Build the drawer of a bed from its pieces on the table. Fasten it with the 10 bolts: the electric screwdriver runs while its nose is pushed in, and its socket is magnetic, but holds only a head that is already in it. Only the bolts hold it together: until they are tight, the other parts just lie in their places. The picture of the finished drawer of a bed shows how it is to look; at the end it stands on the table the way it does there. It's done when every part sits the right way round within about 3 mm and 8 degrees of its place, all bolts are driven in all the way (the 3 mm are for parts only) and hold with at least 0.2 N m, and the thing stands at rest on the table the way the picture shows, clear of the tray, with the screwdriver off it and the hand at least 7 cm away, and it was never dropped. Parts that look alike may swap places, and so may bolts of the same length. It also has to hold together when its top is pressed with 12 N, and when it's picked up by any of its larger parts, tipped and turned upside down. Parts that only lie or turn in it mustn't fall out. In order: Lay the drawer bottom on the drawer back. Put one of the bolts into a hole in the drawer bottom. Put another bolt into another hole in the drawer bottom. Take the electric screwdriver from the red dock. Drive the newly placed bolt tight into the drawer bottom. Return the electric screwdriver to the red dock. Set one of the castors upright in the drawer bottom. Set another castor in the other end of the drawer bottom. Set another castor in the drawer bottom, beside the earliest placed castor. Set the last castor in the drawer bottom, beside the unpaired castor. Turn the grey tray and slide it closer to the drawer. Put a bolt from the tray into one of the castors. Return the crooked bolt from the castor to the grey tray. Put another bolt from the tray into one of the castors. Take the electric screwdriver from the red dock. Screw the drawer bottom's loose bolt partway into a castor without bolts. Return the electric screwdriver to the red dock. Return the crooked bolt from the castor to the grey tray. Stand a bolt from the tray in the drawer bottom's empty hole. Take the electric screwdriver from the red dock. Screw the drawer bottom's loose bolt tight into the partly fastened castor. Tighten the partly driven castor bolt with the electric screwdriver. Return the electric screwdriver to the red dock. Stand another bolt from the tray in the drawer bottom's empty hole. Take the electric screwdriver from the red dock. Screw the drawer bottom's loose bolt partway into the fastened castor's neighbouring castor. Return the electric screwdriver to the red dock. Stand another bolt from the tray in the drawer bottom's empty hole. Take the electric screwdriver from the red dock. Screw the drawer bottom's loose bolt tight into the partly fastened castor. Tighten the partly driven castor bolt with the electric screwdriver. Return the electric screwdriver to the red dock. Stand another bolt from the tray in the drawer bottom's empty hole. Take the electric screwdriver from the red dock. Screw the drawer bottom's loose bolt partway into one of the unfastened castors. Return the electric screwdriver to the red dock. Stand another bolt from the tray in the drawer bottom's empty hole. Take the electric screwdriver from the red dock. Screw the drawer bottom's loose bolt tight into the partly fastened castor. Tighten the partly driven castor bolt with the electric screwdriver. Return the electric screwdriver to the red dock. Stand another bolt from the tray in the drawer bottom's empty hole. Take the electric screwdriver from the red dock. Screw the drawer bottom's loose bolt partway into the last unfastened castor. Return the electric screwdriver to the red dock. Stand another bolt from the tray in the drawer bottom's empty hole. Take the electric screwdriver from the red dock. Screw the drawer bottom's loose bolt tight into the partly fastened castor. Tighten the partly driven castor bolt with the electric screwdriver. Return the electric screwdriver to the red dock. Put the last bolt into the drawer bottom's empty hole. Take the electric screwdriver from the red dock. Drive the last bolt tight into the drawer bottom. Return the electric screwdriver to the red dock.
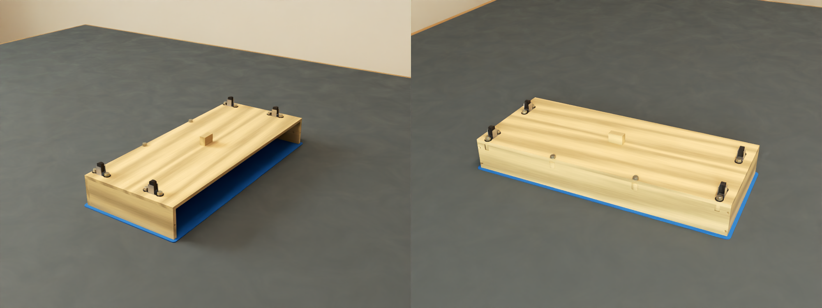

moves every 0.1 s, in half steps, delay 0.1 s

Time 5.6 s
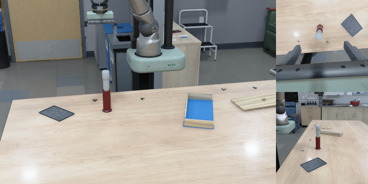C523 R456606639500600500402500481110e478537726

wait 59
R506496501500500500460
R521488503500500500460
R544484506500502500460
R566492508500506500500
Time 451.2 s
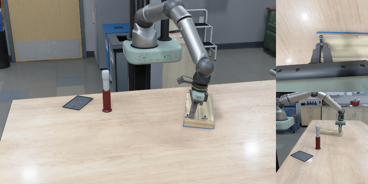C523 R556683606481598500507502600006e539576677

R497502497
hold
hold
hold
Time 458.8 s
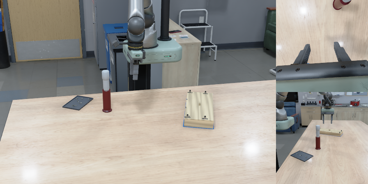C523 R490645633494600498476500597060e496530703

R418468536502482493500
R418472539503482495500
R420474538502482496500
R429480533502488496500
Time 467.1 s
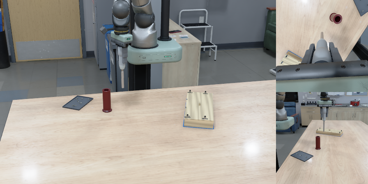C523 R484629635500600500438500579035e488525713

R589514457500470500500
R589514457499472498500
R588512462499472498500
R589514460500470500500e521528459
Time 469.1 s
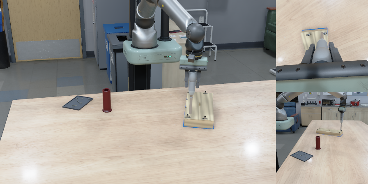C523 R554646603500600500402500518035e516558680

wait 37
R501500502
R502504509
R504508515
R502510512
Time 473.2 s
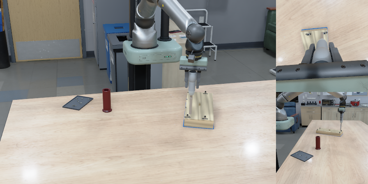C523 R554647605500600499402500518035e516557680

R501512507
R500508503
R498504501
hold
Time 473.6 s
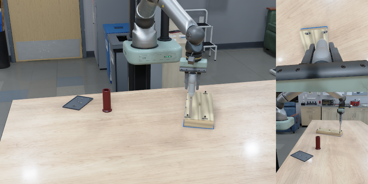C523 R554650606500600500402500518035e515557680

R497500500
hold
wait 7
R498498501
hold
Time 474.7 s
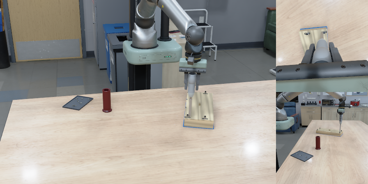C523 R554650606500600500402500518035e515557680

hold
hold
hold
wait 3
R500500500
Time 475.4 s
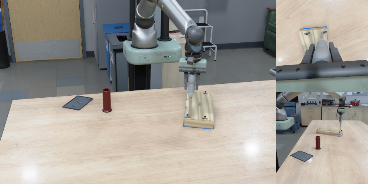C523 R554650606500600500402500518035e515557680

R500504500
hold
hold
hold
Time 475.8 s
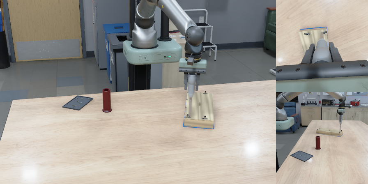C523 R554650606500600499402500518035e515557680

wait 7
R500500503500500500500
R500500503498512501500
R501500502500530500500
R501500502501548502500
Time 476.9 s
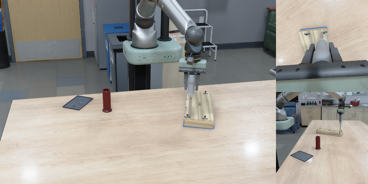C523 R554650606500600498402500521035e515556681

R501500502501566502500
R498502501500578500500
R497502500500582500500
R498502501500574500500
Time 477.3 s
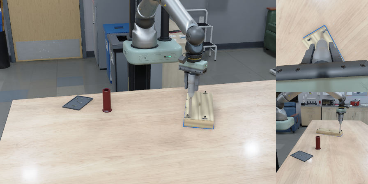C523 R554650606499600499428500570035e521555682

R498502501500558500500
R500502500502534499500e502506499
R500502500
hold
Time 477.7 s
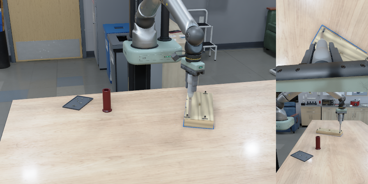C523 R554650606498600499458500591035e522555683

hold
hold
hold
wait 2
R500498500
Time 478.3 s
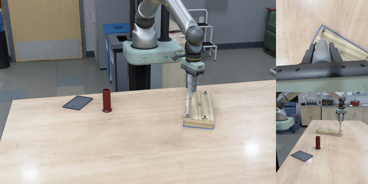C523 R554650606499600499458500591035e522555683

R499494498
R502490499
R503488500
R497488500
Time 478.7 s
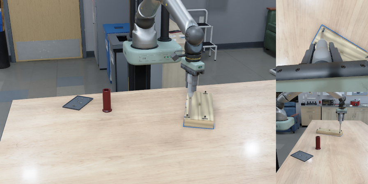C523 R554649606499600500458500591035e522555683

R490488498
R486488493
R489490493
R495494497
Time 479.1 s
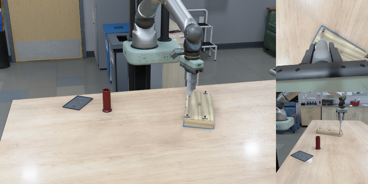C523 R552647605499600500458500591035e521554683

R497496500
hold
hold
hold
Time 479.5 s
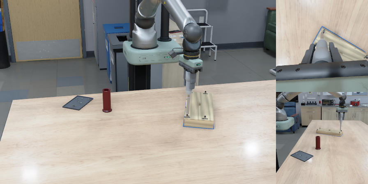C523 R551647605499600500458500591035e521554683

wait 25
R505504503
R511508507
R512510508
R509510505
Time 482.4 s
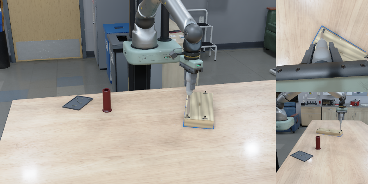C523 R553648606499600500458500591035e522554683

R504508502
hold
R498500501
R497498503
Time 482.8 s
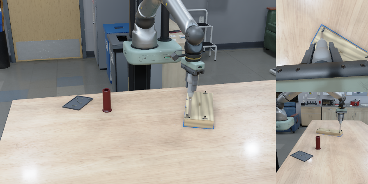C523 R554650606499600500457500591035e522554683

hold
hold
hold
hold
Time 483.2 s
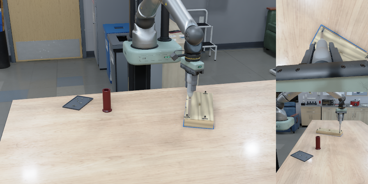C523 R553650606499600500458500591035e522554683

hold
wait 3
R502500499
hold
hold
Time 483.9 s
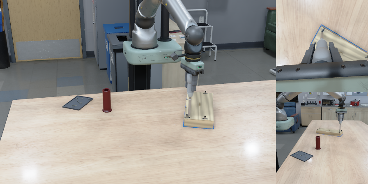C523 R553650606499600500458500591035e522554683

hold
hold
hold
hold
hold
hold
R500498503
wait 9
R500500500
R500502500
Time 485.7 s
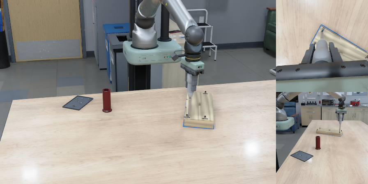C523 R553650607499600500458500591035e522554683

hold
hold
hold
hold
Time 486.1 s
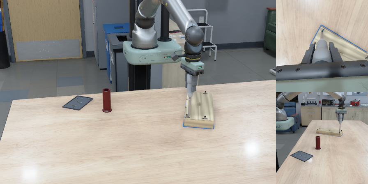C523 R553650607499600499458500591035e522554683

R500500500500500500500
hold
hold
hold
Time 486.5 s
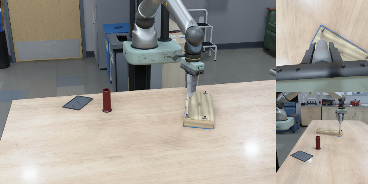C523 R553650607498600499458500591035e522554683

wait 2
R502498499
R503498497
hold
R503500500
